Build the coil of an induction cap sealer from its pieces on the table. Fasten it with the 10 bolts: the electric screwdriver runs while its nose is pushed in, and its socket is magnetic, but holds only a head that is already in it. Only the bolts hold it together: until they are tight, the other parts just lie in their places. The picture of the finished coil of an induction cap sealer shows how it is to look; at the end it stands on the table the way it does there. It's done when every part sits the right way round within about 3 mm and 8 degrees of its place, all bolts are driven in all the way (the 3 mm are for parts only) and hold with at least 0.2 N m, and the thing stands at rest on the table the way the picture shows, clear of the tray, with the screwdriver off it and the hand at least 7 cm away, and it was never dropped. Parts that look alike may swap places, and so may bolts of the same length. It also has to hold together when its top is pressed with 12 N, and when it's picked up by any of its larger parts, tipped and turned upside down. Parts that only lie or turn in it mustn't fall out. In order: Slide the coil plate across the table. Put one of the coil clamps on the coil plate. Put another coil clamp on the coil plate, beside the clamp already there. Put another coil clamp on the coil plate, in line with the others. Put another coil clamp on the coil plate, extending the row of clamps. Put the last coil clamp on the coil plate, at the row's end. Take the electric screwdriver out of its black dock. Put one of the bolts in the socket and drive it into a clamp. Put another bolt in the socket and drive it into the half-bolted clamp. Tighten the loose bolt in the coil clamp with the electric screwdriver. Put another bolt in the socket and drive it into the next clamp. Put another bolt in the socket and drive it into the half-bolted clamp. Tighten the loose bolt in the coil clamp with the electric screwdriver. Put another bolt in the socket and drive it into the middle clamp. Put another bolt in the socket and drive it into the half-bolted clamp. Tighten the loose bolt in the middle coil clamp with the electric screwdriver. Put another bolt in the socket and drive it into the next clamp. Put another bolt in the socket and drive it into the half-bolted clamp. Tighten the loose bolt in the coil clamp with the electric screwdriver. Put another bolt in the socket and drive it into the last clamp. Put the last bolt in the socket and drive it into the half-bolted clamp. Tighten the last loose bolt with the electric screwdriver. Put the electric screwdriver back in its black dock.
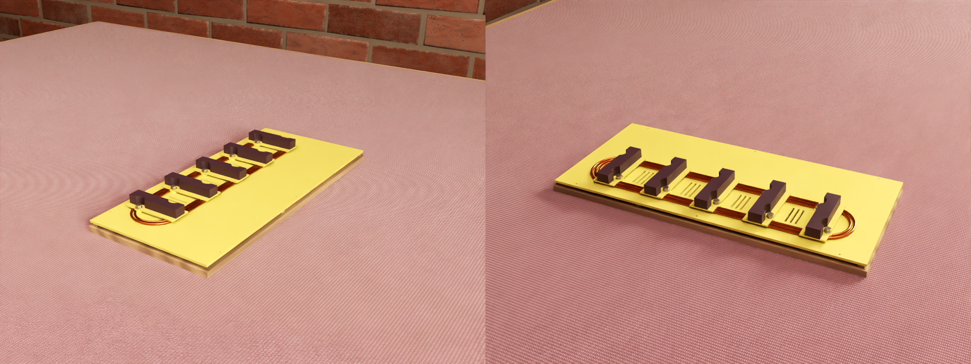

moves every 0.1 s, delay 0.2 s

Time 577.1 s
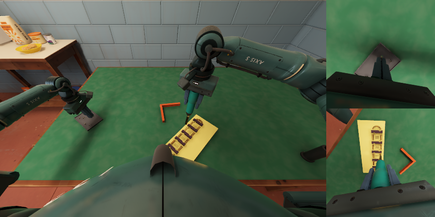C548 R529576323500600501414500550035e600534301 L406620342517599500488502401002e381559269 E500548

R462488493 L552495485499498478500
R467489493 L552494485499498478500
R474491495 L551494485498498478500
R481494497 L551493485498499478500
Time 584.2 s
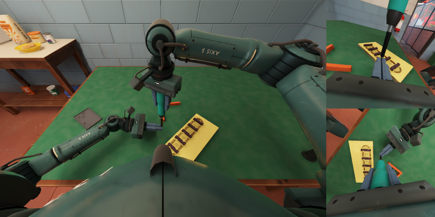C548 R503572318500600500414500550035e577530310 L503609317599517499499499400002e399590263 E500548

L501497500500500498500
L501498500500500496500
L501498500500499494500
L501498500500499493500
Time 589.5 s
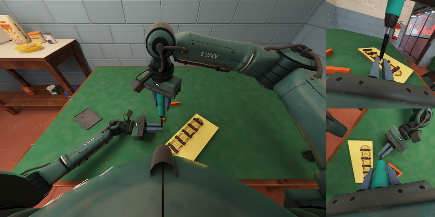C548 R503574318500600501414499551035e577532310 L504609317600503500500500400009e405598257 E500548

R504487498e505480497
R514489499
R526497499 L499502498
R537506499 L494505497500500501500
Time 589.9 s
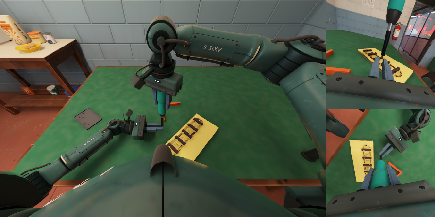C548 R504570317500600500414500550035e577528310 L504608318600502500500500400010e405598257 E500548

R543512498 L494508493500500505500
R545513498 L505508482500500512500
R545513498 L517507470500500517500
R540512498 L522506464499500520500
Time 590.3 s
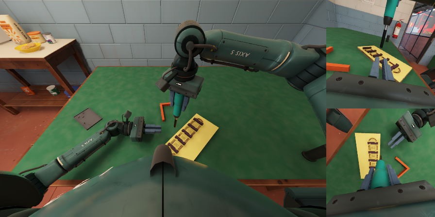C548 R520574317499600501414499550035e592529305 L502610315600508500500500400010e403597256 E500548

R533512499 L524505462499500522500
R521513499 L522504463500500520500
R511514499 L520503466500501518500
R505513500 L518504469500500518500
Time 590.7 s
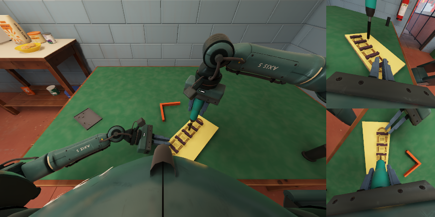C548 R536579316500600501414499551035e607534297 L512613299593537500500500400010e396589261 E500548

R503511500 L518506471500499518500
R501507500 L513510479500499514500
L507514488500500508500
L503515495500500504500e506504500
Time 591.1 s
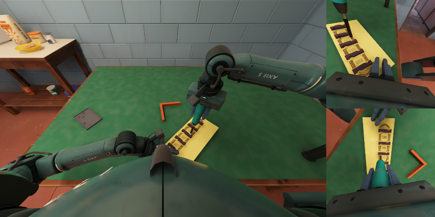C548 R539585316500600500414500550035e610537294 L520615286581559500500500400010e402591267 E500548

L501513498
L500508499
hold
hold
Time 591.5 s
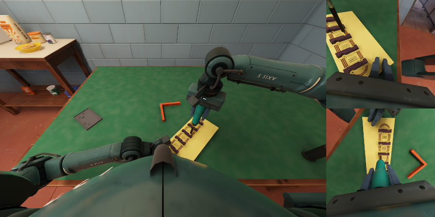C548 R538586316500600500414500550035e610537294 L521621284577564500500500400010e406594268 E500548

hold
hold
hold
hold
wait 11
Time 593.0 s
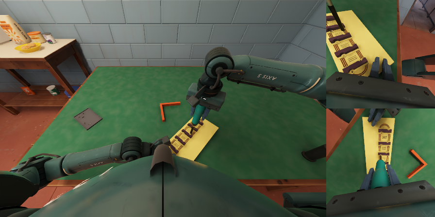C548 R538586316500600500414500550035e610537294 L521621284577564500500500400010e406594267 E500548

hold
hold
hold
hold
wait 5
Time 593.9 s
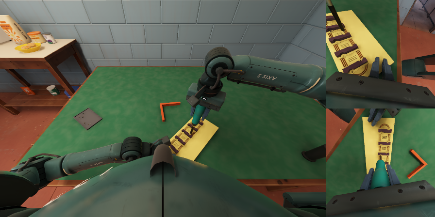C548 R538586316500600500414500550035e610537294 L521621284577564500500500400010e406594267 E500548

hold
hold
hold
hold
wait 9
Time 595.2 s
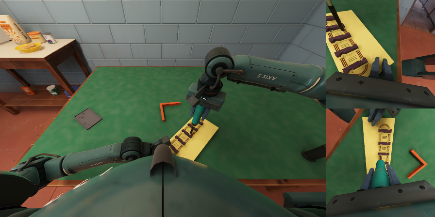C548 R538586316500600500414500550035e610537294 L521621284577564500500500400010e406594267 E500548

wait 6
R500500500 L500501500
R500501500
R500503500 L500501500
R500505501 L500501500
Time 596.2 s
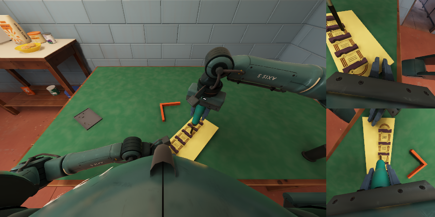C548 R538586316500600500414500550035e610538294 L521621284577564500500500400010e406594267 E500548

R500505501
R500504500 L500501500
R500503500 L500501500
R500502500 L500502500
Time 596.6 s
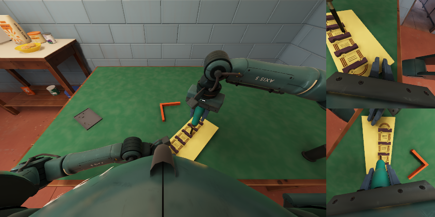C548 R539588317500600500414500551035e610539294 L521622284577564500500500400010e406594267 E500548

R500501500
hold
L500501500
hold
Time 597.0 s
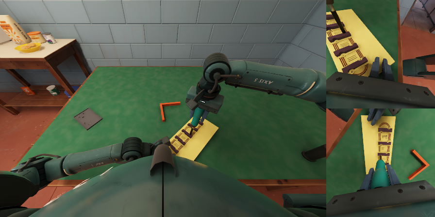C548 R539589316500600500414500550035e610539294 L521622284577564500500500400010e406594267 E500548

hold
R499499500
hold
hold
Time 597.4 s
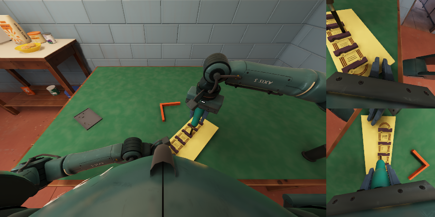C548 R539589316500600500414500550035e610539294 L521622284577564500500500400010e406594267 E500548

hold
hold
Re499516500 Le505511485
hold
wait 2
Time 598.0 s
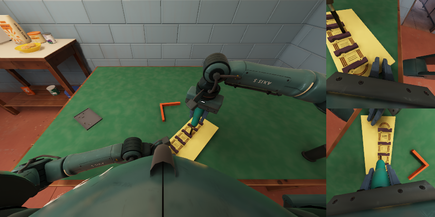C548 R538589317500600501414500550035e610542294 L521622284577564500500500400010e407596264 E500548

hold
hold
hold
hold
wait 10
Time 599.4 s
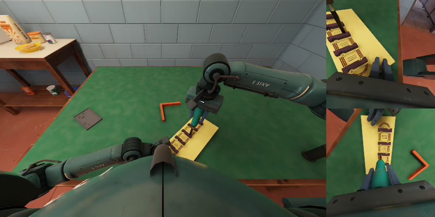C548 R538589316500600500414500550035e610543294 L521623284577564500500500400010e407597263 E500548

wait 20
L500501499
R501500500 L500502499
R501501500 L500503500
R500502500 L500504500
R500502500
R500503500
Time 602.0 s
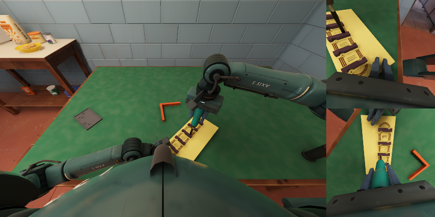C548 R539590317500600500414500550035e610544294 L522623284578563500500500400010e407597263 E500548

L499503500
R500501500
hold
hold
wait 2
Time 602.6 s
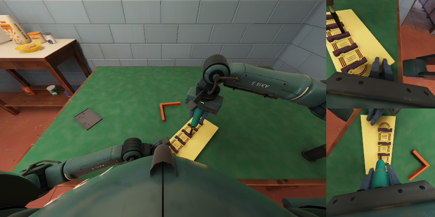C548 R538590317500600501414499550035e610544294 L522623284578563500500500400010e407597263 E500548

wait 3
Re499511499 Le503506492
hold
R500502500 L500504500
hold
R500501500 L499503500
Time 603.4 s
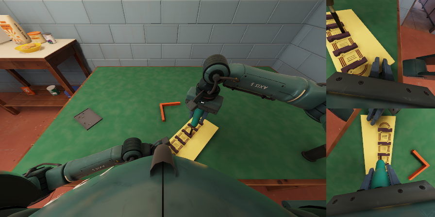C548 R538590317500600501414499550035e610546294 L522623284578563500500500400010e408598261 E500548

hold
L499504500
R500502500
L499503500
R500501500
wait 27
R501502500
R501503500
R500505500
R500505500
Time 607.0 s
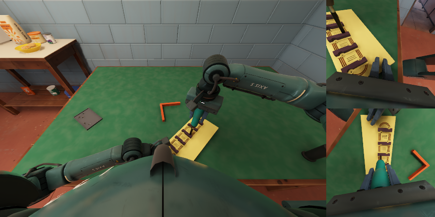C548 R538590317500600501414499550035e610547294 L522623284578563500500500400010e408598261 E500548

R500505500
hold
hold
hold
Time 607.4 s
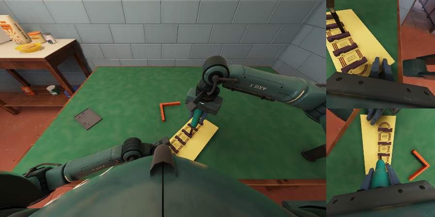C548 R538591317500600501414499550035e610547294 L522623284578563500500500400010e408598261 E500548

hold
hold
hold
hold
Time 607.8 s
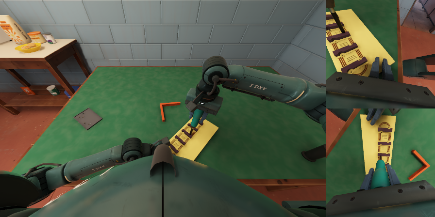C548 R538591317500600501414499550035e610547294 L522623284578563500500500400010e408598261 E500548

hold
R500501500
R500499500
hold
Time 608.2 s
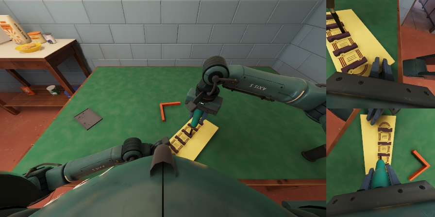C548 R538591317500600501414499550035e610547294 L522623284578563500500500400010e408598261 E500548

hold
hold
hold
Re499510499
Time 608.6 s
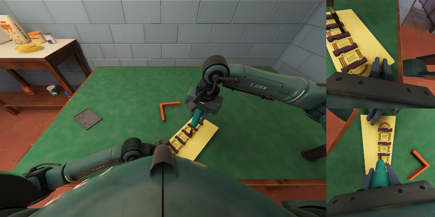C548 R538590317500600501414500550035e610547294 L522623284578563500500500400010e408598261 E500548

hold
L500504500
hold
L499504500
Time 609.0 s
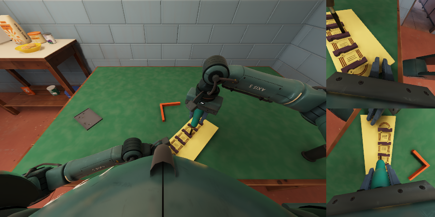C548 R538591317500600501414499550035e609549294 L522623284578563500500500400010e408598261 E500548

hold
R500500500
R501493500
R501483500e501487502
R500474500e501476503
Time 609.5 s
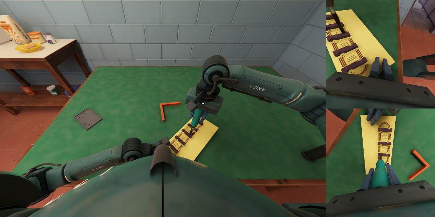C548 R538590317500600501414500550035e609549294 L522623284578563500500500400010e408598261 E500548

R499472500
R499476501e499483502
R500484500 L499503500e500502501
R500491500e501491500 L495497500
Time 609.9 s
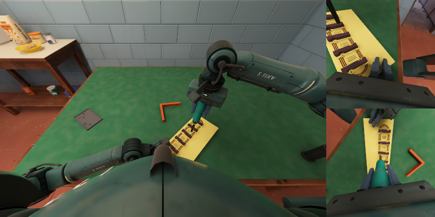C548 R538581316500600500414499550035e609542295 L522623284578563500500500400010e408598261 E500548

L489489500499500501503e491498503
Re501495499 L484480501498498501503
L478478502495496502497e483492503
Re501496499 L472482508488490504500
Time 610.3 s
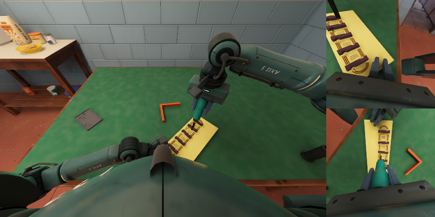C548 R538579316500600500414500550035e609540295 L519621284577564500500499400013e406597261 E500548

L466495513479482506500e481491498
Re501497499 L464499517475477507500
L462504517474474509500e483491497
Re501496499 L461503519474473509500
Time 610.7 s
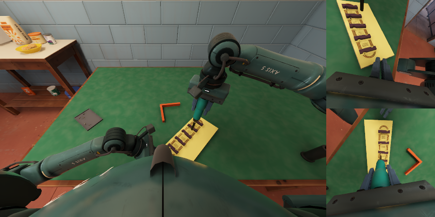C548 R538579316500600500414500550035e609540295 L506615288573569500521477405006e398591260 E500548

L461504518474472509500e485491497
Re501496499 L461503519476470509500
L461505518477470509500e487491499
Re501497499 L461502519478469509500
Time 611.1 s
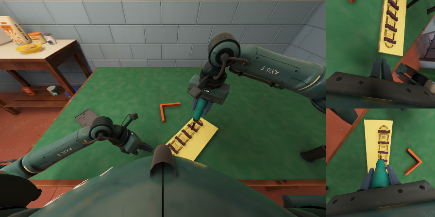C548 R538579316500600500414500550035e609540295 L489617296563578499560451436006e391585258 E500548

L461503518478469509500e489491500
Re501497499 L461501519480468509500
L462502518481468509500e491493500
Re501496499 L460501518482466509500
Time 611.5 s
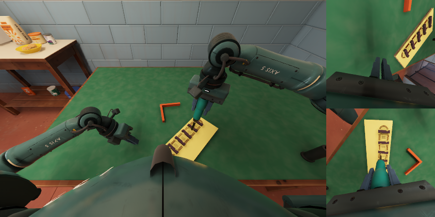C548 R538579316500600500414500550035e609540295 L472618304552585499585448488006e386579257 E500548

L462503517483466509500e493494501
Re501496499 L461501518485466509500
L462503517486466509500e495496502
Re501497499 L461502518487465510500
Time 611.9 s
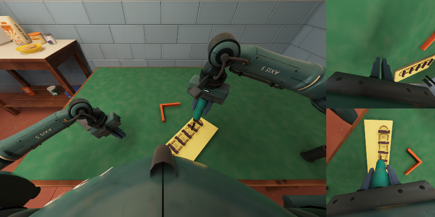C548 R538579316500600500414500550035e609540295 L455618312541591500582463545006e382574257 E500548

L461504518487464509500e497499504
Re501496499 L460501519490463509500
L461503518490463509500e499501504
Re501496499 L460500519492463509500
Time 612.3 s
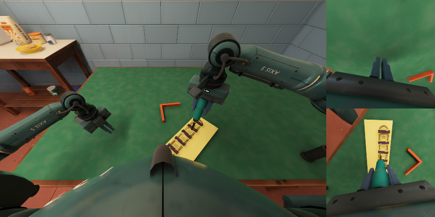C548 R538579316500600500414500550035e609540295 L438620320528596500549486586006e381571257 E500548

L462503518493463509500e501502507
Re501497499 L461500519495463510500
L462502518495463509500e502504509
Re501496499 L462500518497464509500
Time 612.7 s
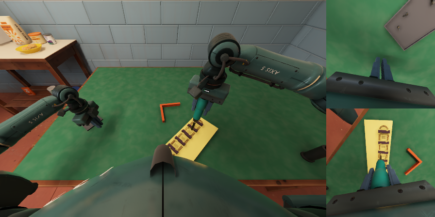C548 R538579316500600500414500550035e609540295 L421620328515599501497500600006e381570259 E500548

L467504514498468508500e503505508
Re501496499 L475506511500477506500
L486513506499486503500e502508503
Re501497499 L493512503500493502500
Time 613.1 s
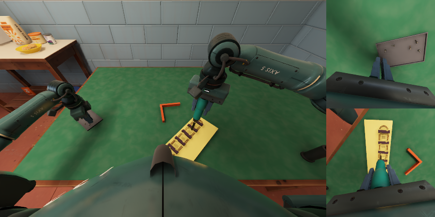C548 R538579316500600500414500550035e609540295 L405621335503600501448501586006e382569263 E500548

L498514500e501508500
Re501497499 L499507501
Le500506500
Re501496499
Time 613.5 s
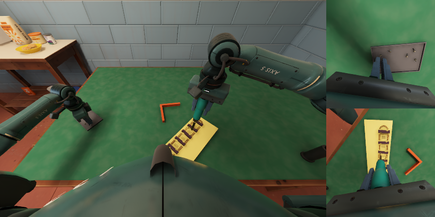C548 R538579316500600500414500550035e609540295 L402626336500600500441500581006e384571263 E500548

Le499504500
Re501496499
Le499504500
Re501497499
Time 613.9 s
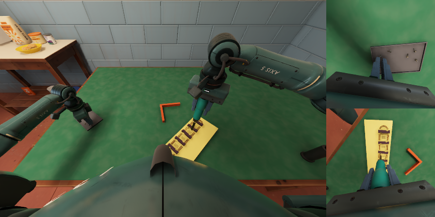C548 R538579316500600500414500550035e609540295 L402627337500600501441500581006e384571263 E500548

Le499504500
Re501496499
Le499504500
Re501496499
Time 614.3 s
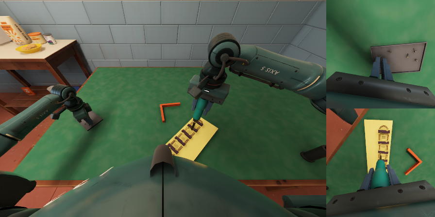C548 R538579316500600500414500550035e609540295 L402627337500600501441500581006e384571263 E500548

Le499505500
Re501497499
Le499504500
Re501496499
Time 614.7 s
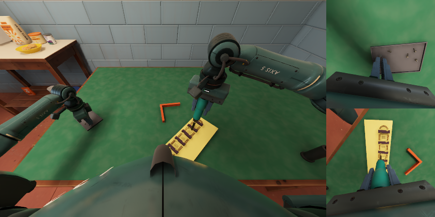C548 R538579316500600500414500550035e609540295 L402627337500600501441500581006e384571263 E500548

Le499504500
Re501496499
Le499504500
Re501496499
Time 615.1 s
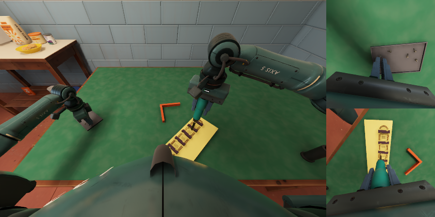C548 R538579316500600500414500550035e609540295 L402627337500600501441500581006e384571263 E500548

Le499505500
Re501497500
hold
hold
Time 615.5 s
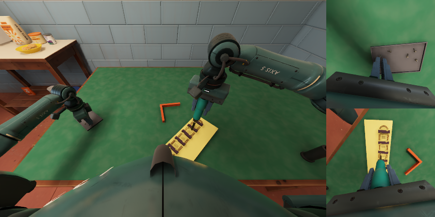C548 R538579316500600500414500550035e609540295 L402627337500600501441500581006e384571263 E500548

hold
hold
hold
hold
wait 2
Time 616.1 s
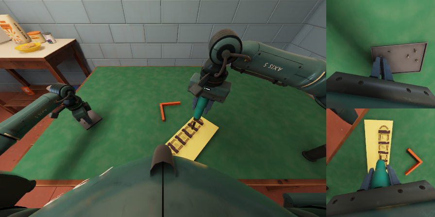C548 R533578317500600500413500549035e604539296 L397626335500600501440500580006e379573262 E500548

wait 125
L501501499
L501502499
L501504499
L501504499
L501504499
L500503500
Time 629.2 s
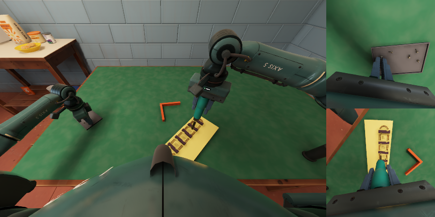C548 R533578317500600500413500549035e604539296 L397627335500600501440500580006e379573262 E500548

L500503500
L500502500500500500497
hold
hold
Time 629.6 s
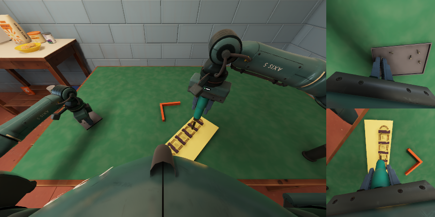C548 R533578317500600500413500549035e604539296 L397628335500600501440500580006e379574261 E500548

hold
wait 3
R500499500
hold
hold
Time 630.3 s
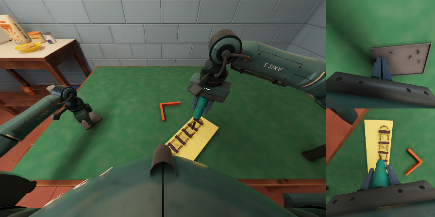C548 R533578317500600500413500549035e604540296 L397628335500600501440500580002e379574262 E500548

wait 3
L500501500
R494497500 L500494500
R486495501e490492508 L501486500
R476492501e482483513 L505481499501506498500
R468490501 L510482498501513495500e495493499
R462488501e467488519 L518489496501522491500
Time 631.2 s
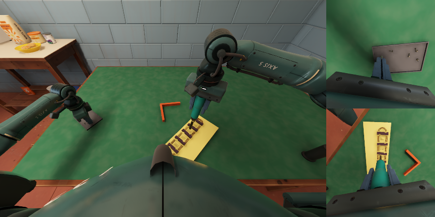C548 R535576317500600500414500551035e607537297 L404623336501600501442500581002e384571263 E500548

R460487501 L525495495502531488500
R460485501 L529494495505535487500
R462488500500499501500e466486512 L531497494507536487500
R467489501e472480507 L530497494509535487500
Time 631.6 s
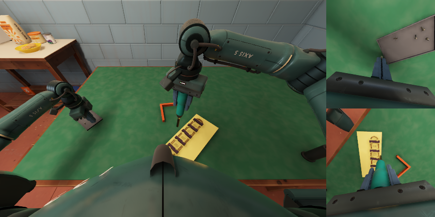C548 R518572317500600500414500550035e593532305 L412619334515599501476503597002e382569262 E500548

R473491501 L529496493510534486500
R481493500 L528496493512534487500
R487495500 L529496494514534487500
R494497500 L530497494515533487500
